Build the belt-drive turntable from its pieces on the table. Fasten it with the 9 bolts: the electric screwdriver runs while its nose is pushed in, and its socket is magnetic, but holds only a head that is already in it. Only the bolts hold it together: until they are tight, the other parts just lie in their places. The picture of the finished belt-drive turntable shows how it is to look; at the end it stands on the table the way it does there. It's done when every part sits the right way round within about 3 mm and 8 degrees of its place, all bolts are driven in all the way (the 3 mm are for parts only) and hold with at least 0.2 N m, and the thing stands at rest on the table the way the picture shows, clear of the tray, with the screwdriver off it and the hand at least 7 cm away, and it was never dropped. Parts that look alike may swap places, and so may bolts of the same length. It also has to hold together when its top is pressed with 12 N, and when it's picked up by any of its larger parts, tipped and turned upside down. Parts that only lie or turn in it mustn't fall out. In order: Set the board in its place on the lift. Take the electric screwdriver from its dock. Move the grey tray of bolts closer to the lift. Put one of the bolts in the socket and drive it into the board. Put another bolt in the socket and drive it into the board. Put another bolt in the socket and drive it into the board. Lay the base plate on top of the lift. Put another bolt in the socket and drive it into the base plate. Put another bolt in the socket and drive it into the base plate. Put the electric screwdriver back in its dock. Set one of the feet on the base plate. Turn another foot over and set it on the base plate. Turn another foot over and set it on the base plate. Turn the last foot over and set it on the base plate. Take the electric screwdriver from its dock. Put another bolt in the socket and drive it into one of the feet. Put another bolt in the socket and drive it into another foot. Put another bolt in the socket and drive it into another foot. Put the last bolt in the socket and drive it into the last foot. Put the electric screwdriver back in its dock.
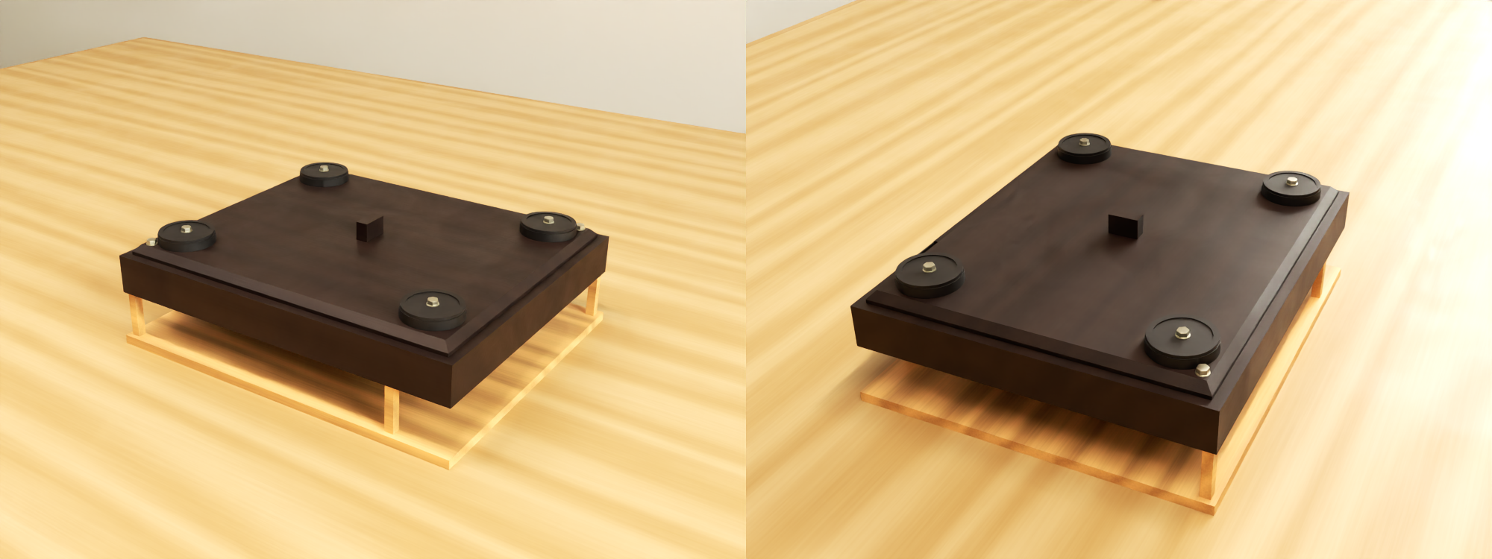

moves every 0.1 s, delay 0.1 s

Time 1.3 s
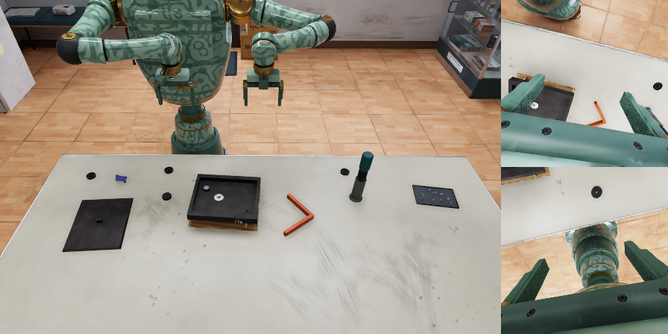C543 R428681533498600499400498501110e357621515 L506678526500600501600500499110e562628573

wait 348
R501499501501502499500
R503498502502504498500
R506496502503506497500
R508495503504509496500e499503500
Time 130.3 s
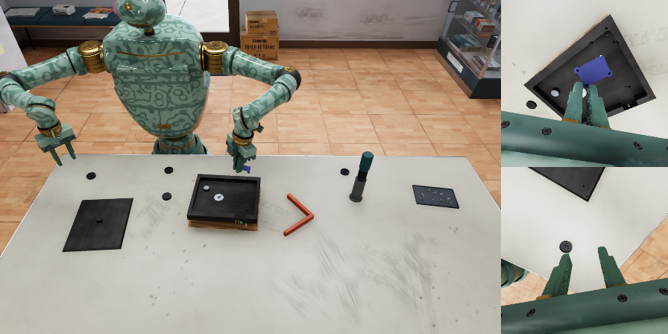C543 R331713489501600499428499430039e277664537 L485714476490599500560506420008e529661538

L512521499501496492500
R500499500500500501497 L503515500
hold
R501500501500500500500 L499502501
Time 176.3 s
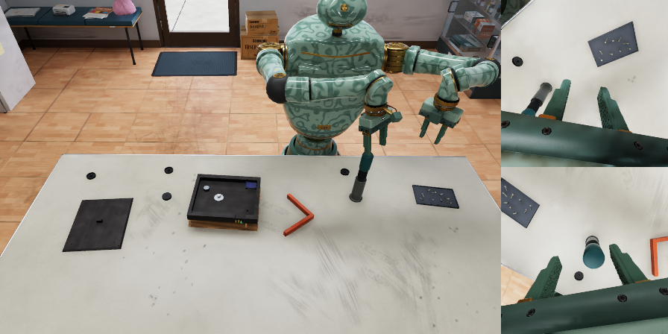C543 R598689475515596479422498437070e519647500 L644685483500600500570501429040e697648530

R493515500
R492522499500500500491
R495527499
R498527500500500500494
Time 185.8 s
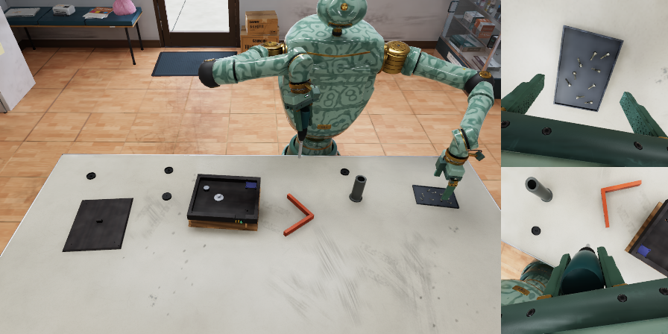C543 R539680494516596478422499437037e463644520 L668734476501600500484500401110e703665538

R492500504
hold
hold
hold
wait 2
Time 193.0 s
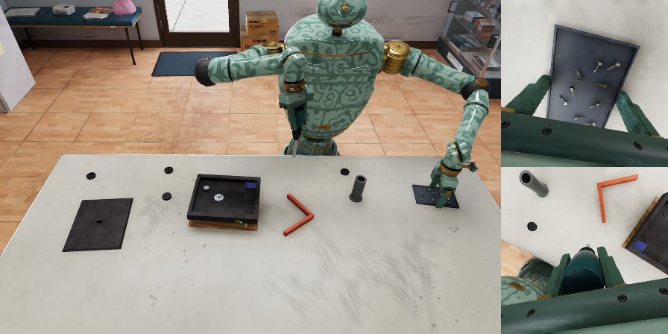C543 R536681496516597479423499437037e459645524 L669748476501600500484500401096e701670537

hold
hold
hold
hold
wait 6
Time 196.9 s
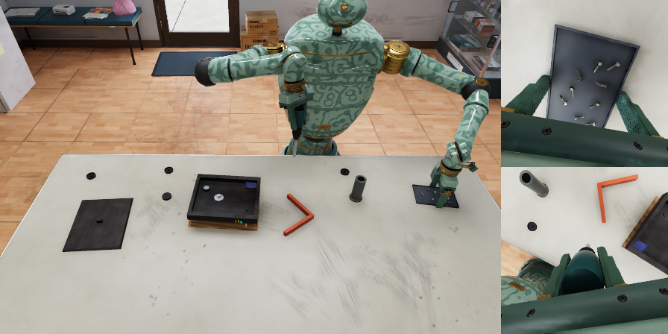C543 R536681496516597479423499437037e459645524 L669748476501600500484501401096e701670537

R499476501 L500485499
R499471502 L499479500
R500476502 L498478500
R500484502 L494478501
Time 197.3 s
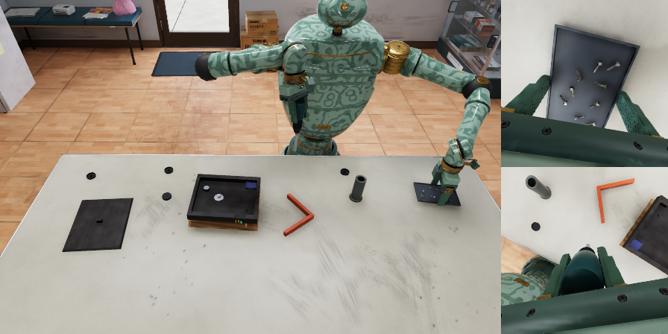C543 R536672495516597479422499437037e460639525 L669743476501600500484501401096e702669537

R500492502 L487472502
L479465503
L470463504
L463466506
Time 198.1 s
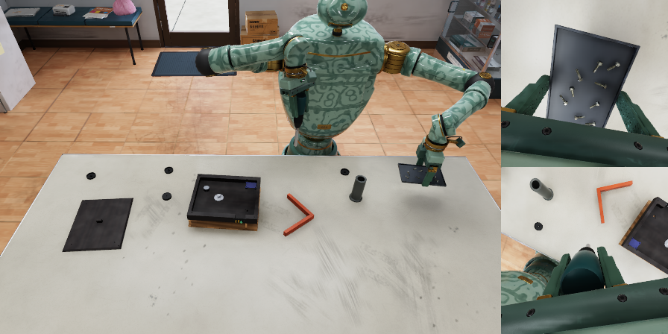C543 R536668496515597479422499437037e461637525 L646722479502600500484500401096e698662530

L448495508
L448495508500501500500
L448496508
L448497508500501501500
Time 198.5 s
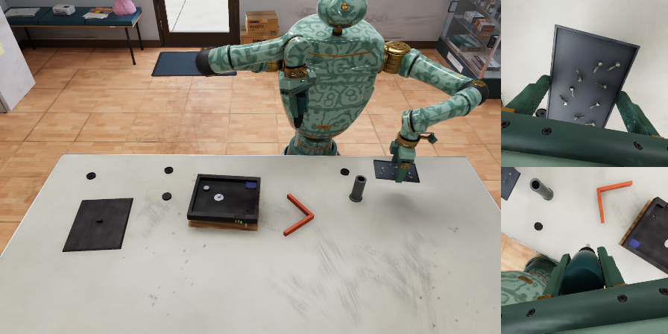C543 R536668496515597479422499437037e461636525 L623721483502600500483501401096e686663518

L448497507
L449496507
L449497507500501500500
L449498507
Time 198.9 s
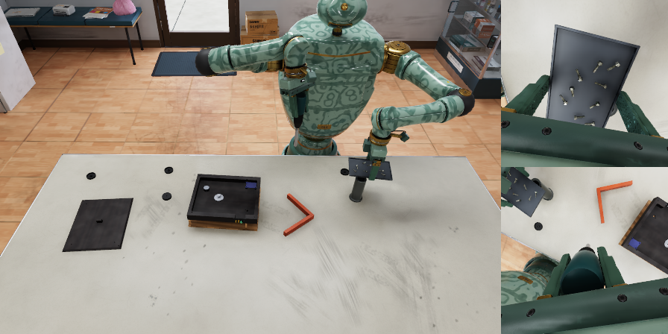C543 R536668496515597479422499437037e461636525 L601721486502600501483501401096e669666507

L450499507
R500498501 L450501507499501501500
L451507507
L454514507
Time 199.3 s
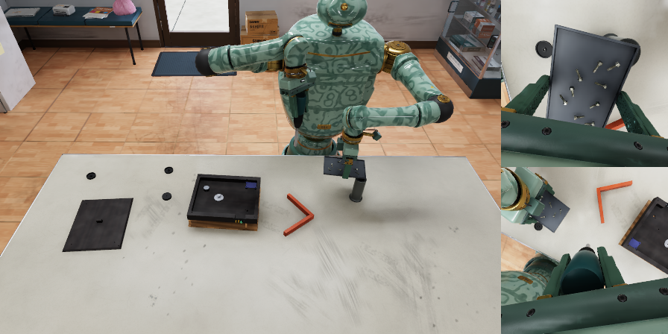C543 R536668496515597479422499437037e461636525 L578722488502600500482501402096e649668501

L459523507500501500500
L466529506
L476529504
L484524502
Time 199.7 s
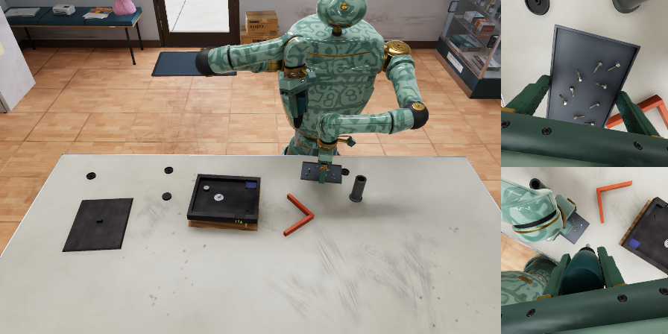C543 R536668496516597479422499437037e461636525 L560732491502600500481501402096e632674501

L492519501
L498515501
L501512501
L501508502
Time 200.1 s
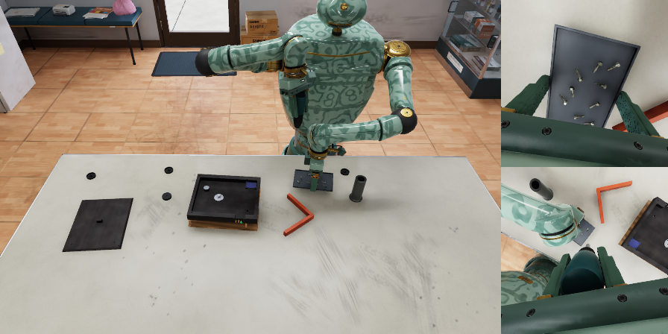C543 R536668496516597479423499437037e461637525 L556742492502600500481500402096e627680503

L501503501
hold
hold
L500496501
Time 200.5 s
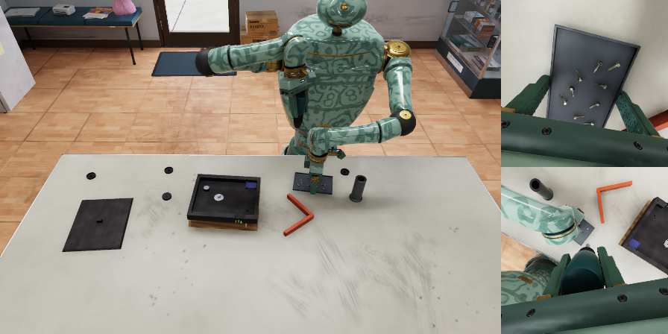C543 R536668496516597479423499437037e461637525 L556746492502600500481500402096e627682503

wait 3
L500497501
L500498501
L500499501
L501499501
L501500501
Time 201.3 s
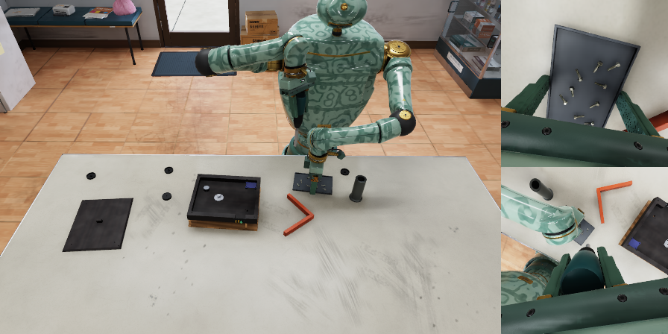C543 R536668496516597479422499437037e461637525 L556746492502600500481500402096e626683503

L500500501
L500500501
L500501501
L500501501
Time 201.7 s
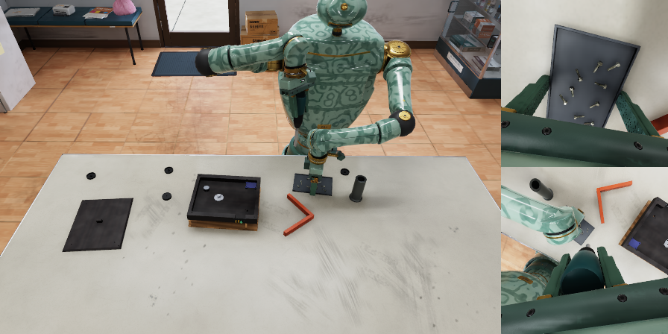C543 R536668496516597479422499437037e461637525 L556747492502600500481501402096e627683504

L500501501
L500497501500500500500
hold
hold
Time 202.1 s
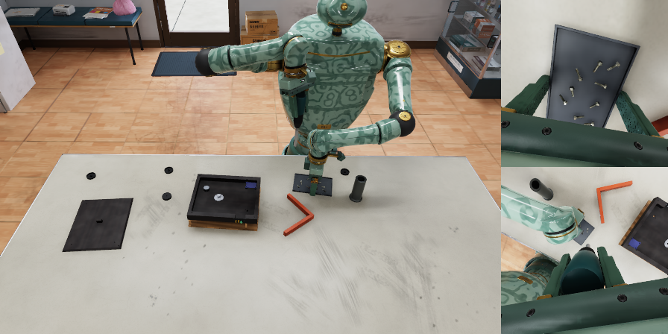C543 R536668496516597479423499437037e461637525 L556748492501600500481501402096e627684504

hold
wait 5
L500499501500500500514
hold
hold
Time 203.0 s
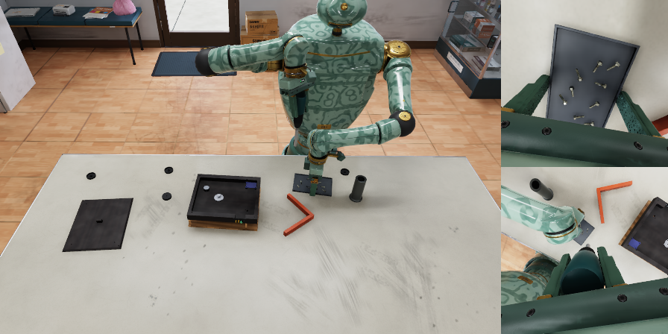C543 R536668496516597479423499437037e461637525 L556748492501600500481501402110e627684504

hold
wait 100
R500499499 L500498500
R499499495500501500500 L500493500
R497499488500503500500 L502486501500501500496
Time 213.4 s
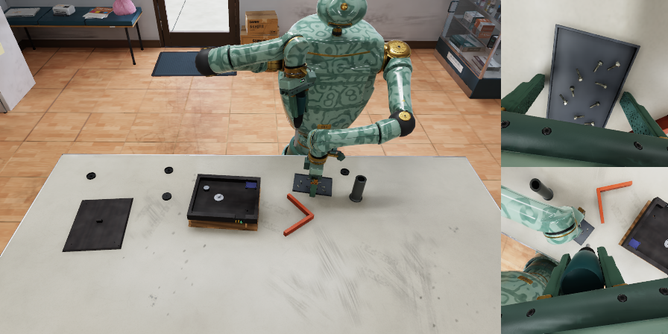C543 R536668496516597479422499437037e461637525 L556748492501600500481501402110e627684504

R495498478500505500500 L506478501500504500500
R493498469500507500500 L514475500500510500480
R491497461500508500500 L529478500500518500500
R490497459499508500500 L540482500500525500483
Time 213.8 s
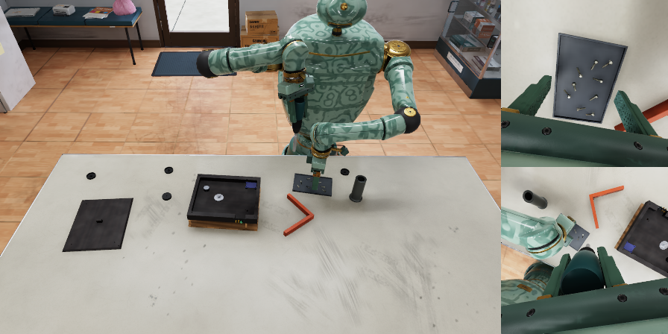C543 R534668486514597479418499442037e462637523 L559739492501600500474500404090e630678502

R492497462499508501500 L545484500500528499500
R494497469499507501500 L545485501500529499484
R496498480499504500500 L545485501501529500500
R497498489499502500500 L547484500501529500483
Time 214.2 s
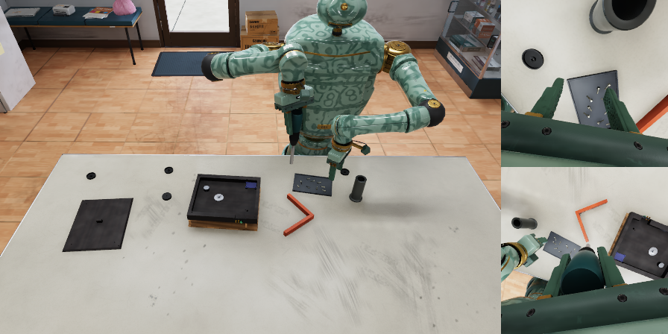C543 R530667470511597477412499452037e467638519 L577732492501600499438500422057e649670501

R499498496 L548485500500529499500
L549485500500529499484
R500498501 L548485501501529499500
L545486501501527499488
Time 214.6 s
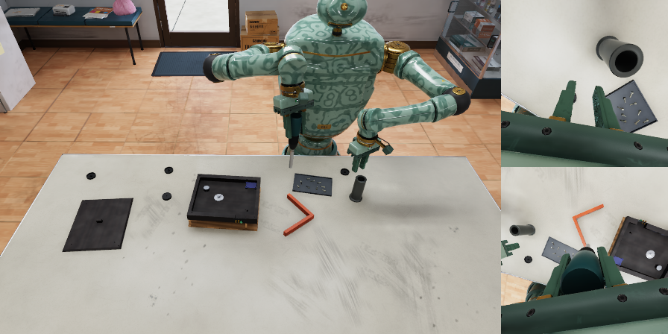C543 R529668467511597476411498454037e468638518 L598725491501600498411500455024e668661506

L539488500500524500500
L531490499500520500497
L521493499501513499500
L512496500501507499500
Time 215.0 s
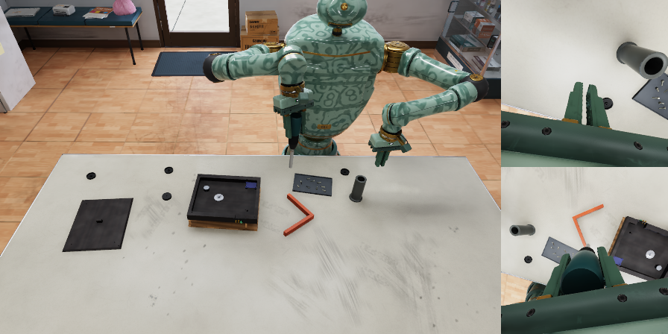C543 R529667467511597476411498454037e468638518 L615720491500600498400500490008e683655515

hold
hold
hold
hold
hold
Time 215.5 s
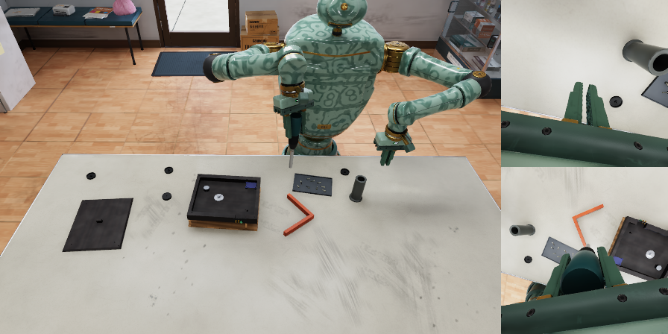C543 R529667467511597476411498454037e468638518 L618719491501600499400501496008e685654516

B500499500
B500494500
B500485500
B500475500
B501466500
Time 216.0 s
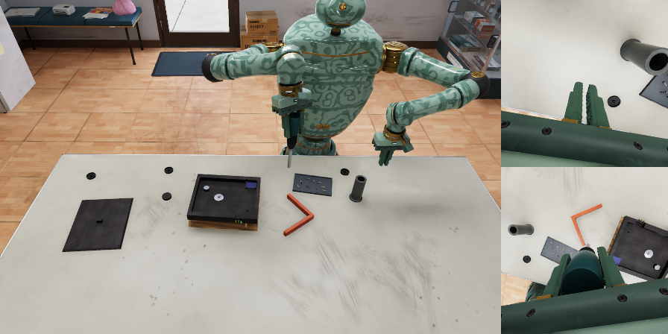C543 R527667467510597476411498454037e465638518 L615720491500600499400500496008e681654516

B501457500
B501450500
B500445499
B500442499
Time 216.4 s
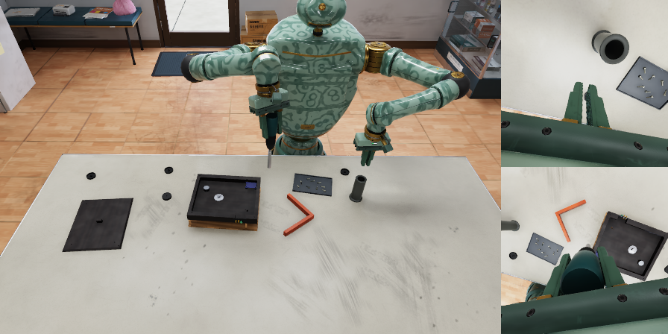C543 R509667466510597476411498454037e447638518 L597719490500600499400500496008e663654516

B501439500
B501439500
B501441500
B501446499
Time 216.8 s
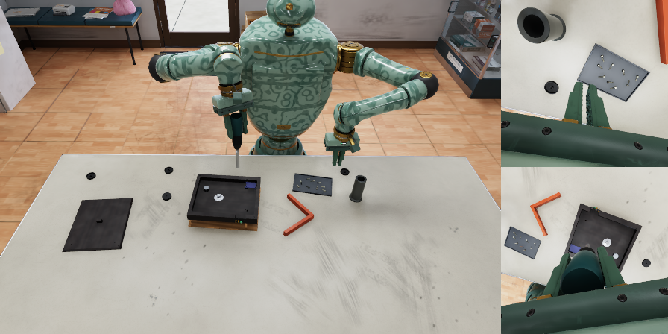C543 R482667466510597476411498454037e420638518 L570719490501600499400501496008e637654516

B500451499
R502498501500501500500 B500457500
B501465500
R501498501500500500500 B501475500
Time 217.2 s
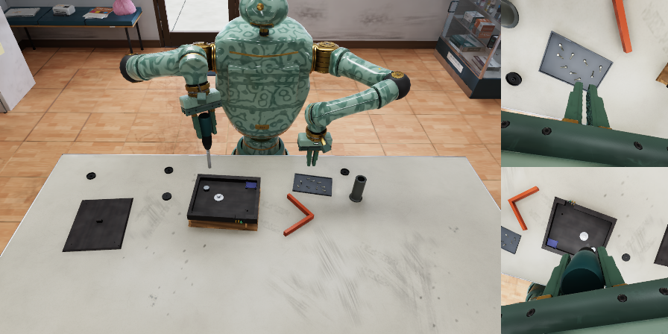C543 R460667467511597476411499454037e399638519 L548719490501600499400501497008e615654516

B500485500
hold
hold
hold
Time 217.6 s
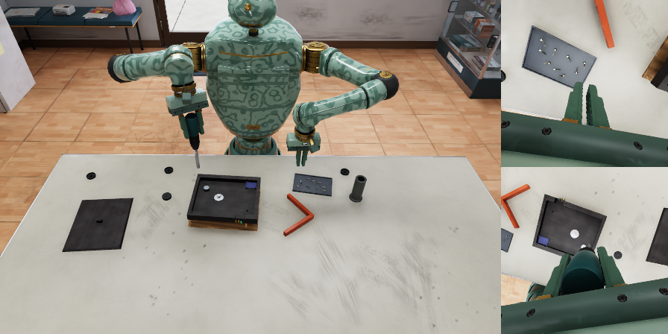C543 R452667467511597476411499454037e391638519 L541719490501600499400501497008e608654516

hold
hold
hold
hold
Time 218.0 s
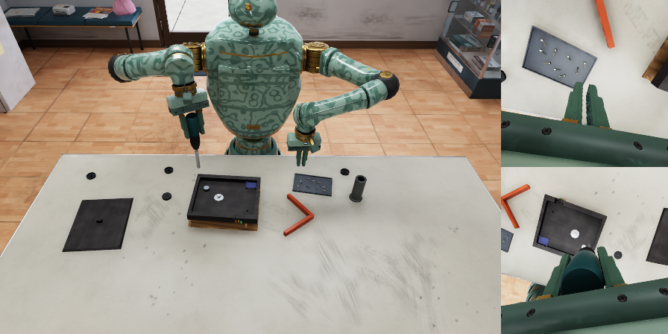C543 R453667467511597476411499454037e391638519 L541719490501600499400501497008e608654516

hold
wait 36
L501500501500499500500
L502502501500496500500
L504505501500490500500
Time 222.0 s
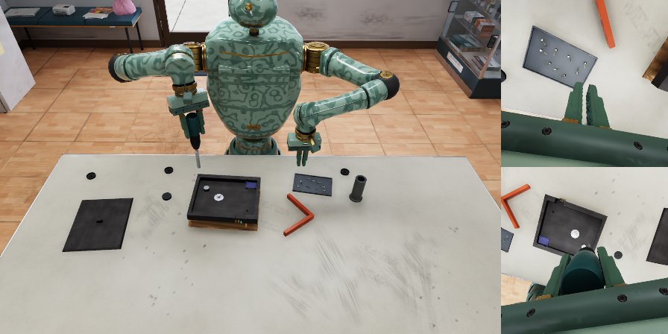C543 R453667467511597476411499454037e391638519 L541719490501600499400501496008e608654516

L506510501500483500500
L508514502500478500500
L509517502500474500500
L509520502499472500500
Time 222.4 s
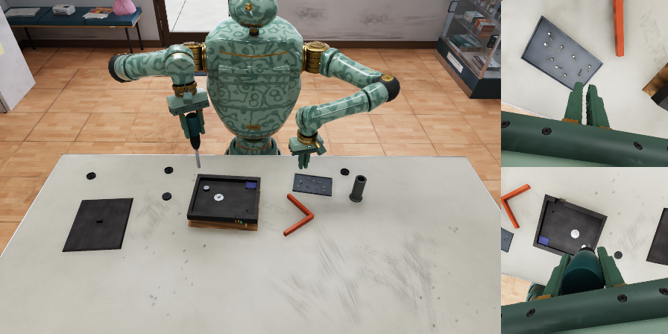C543 R453667467511597476411499454037e391638519 L544724491501600500404501473008e610657517

L508525502499474500500
L507527502500480500500
L504527502500489500500
L502523501500496500500
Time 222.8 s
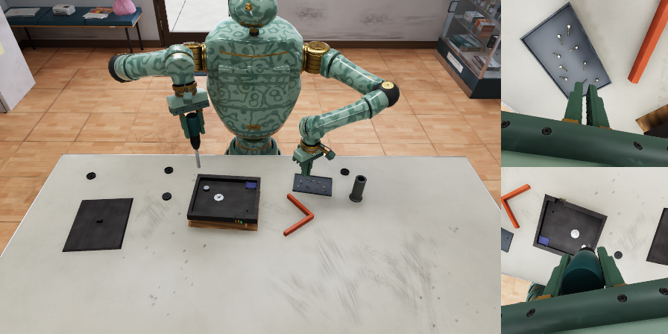C543 R453667467511597476411499454037e391638519 L547734491501600500420501440008e612665520

L501516500
L500510501
hold
hold
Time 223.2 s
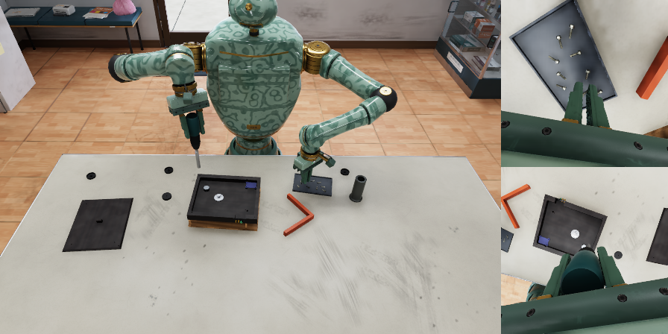C543 R453667467511597476411499454037e391638519 L548742491501600500423501437008e612670520

hold
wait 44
L500500500
L501501500
L501502499500499500500
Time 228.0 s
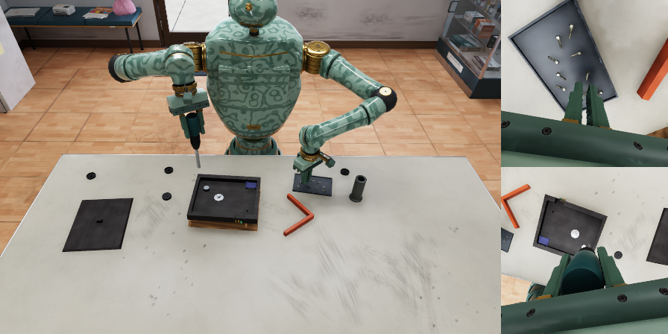C543 R453667467511597476411499454037e391638519 L548743491501600500422501437008e612670520

L502502498500498500500
L502502498
L502503498499498500500
L501504499
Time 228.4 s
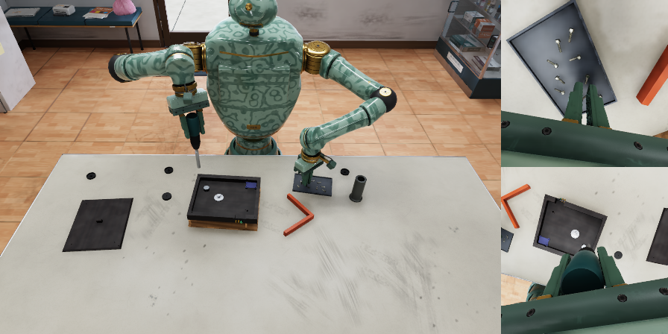C543 R453667467511597476411499454037e391638519 L549744490501600500424501435008e612670520

L501504499500499500500
L501504499
L500504500
L500504501
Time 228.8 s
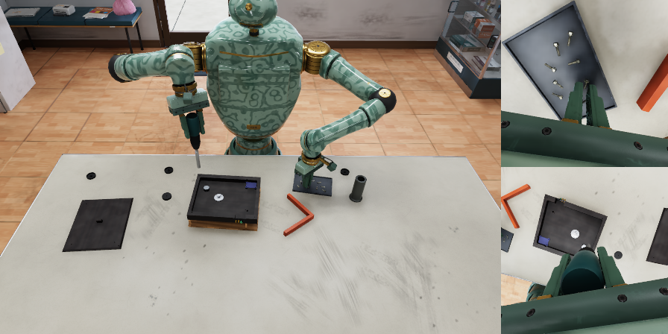C543 R453667467511597476411499454037e391638519 L549746490501600500425501434008e612671520

L500504501
L499503500
L500499501
hold
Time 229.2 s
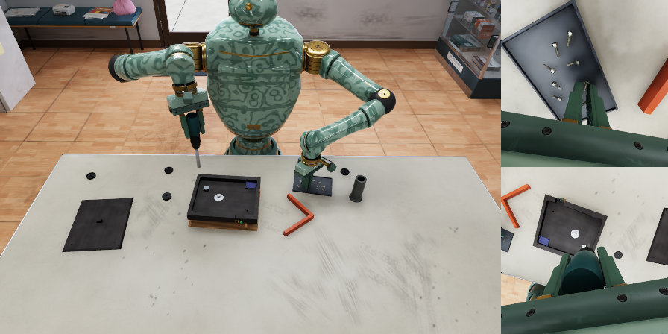C543 R453667467511597476411499454037e391638519 L549747490501600500425501434008e611672520

hold
hold
hold
L500500500
hold
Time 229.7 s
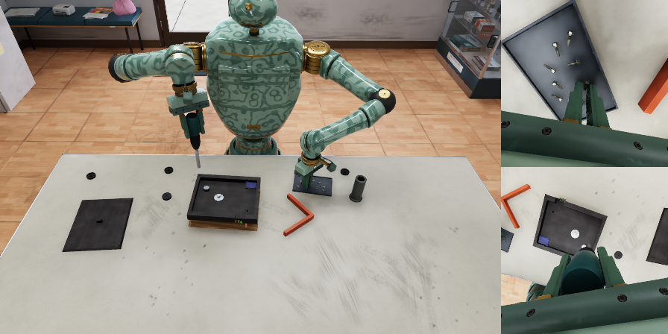C543 R453667467511597476411499454037e391638519 L549747490501600500425501434008e612672520

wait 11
L500499501500500500493
hold
hold
hold
hold
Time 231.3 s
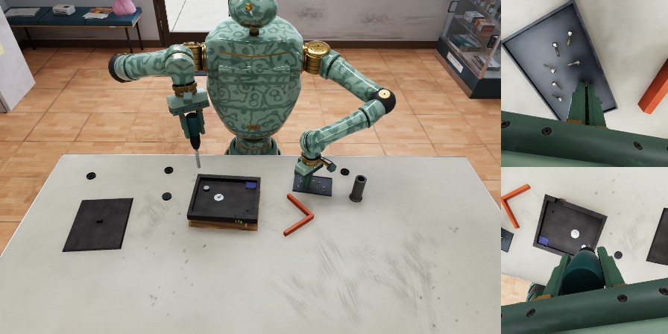C543 R453667467511597476411499454037e391638519 L549747490501600500425501434002e611672520

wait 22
R501498501
R506499501500499500500 L500494500
R512499501500498500500 L500487500
R524500500500497500500 L499478499500504502500
R535501500500495500500 L497472497500509505500
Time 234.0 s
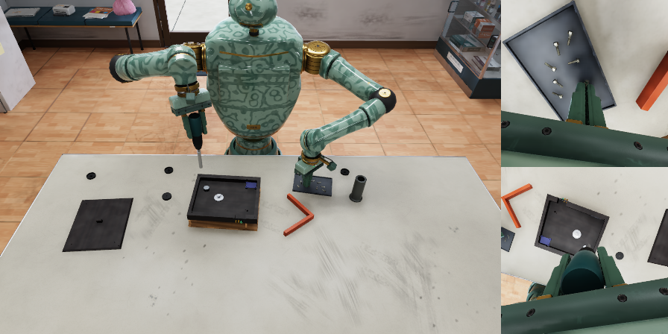C543 R456668467511597477412499453037e393638517 L549745490501600500425501434002e612671520

R545501500500494500500 L494476495501517510500
R550500500500493500500 L491485493501524514500
R552500501499493500500 L490491491499527516500
R553499501499493500500 L490493490497527517500
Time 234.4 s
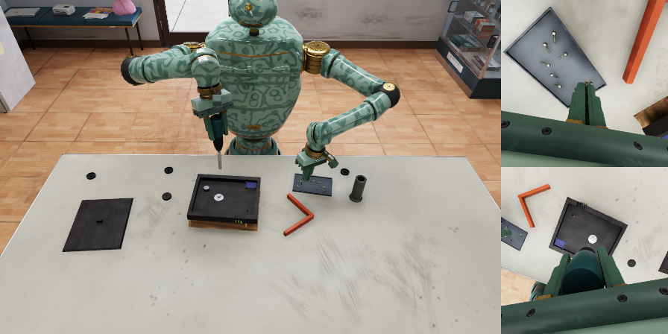C543 R474668466512597478416499446037e406636510 L546735487488599502412490454002e615667522

R552499500500492500500 L491493491495527518500
R551500500500492499500 L492493491493527518500
R551501499499493499500e544506491 L491493491492526518500
R551501498499493499500 L490492492491525518500
